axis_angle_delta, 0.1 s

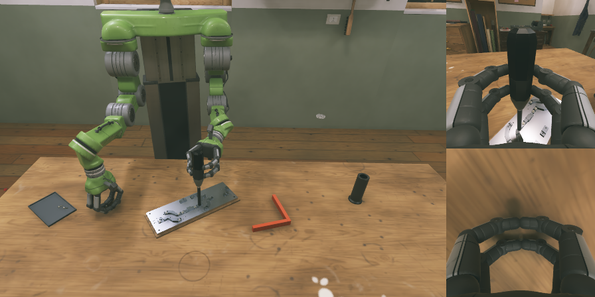R 516 -286 1, 8 8 -99, 71 -71 0, 0, tips 18 -7 130, 18 6 130, -18 7 131, -18 -6 130. L 588 27 173, 86 -50 -11, -50 -87 0, 27, tips 18 21 146, 18 -21 146, -18 -21 145, -18 22 146. Base. Camera 1292 -64 717, -81 20 -55, 23 97 1

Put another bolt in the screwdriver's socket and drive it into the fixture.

right position: 0.0 0.0 -0.1; thumb: 0.0 0.2 -0.1; index: 0.0 -0.3 -0.2; middle: 0.0 -0.4 -0.3; ring: 0.0 0.3 -0.1
left position: 0.0 0.0 -0.5; rotation: 0.87 0.48 -0.13 0.4; gripper: 1.2; thumb: 0.0 -3.0 -1.5; index: 0.1 4.2 -2.3; middle: 0.1 4.1 -2.2; ring: 0.1 -4.3 -2.6
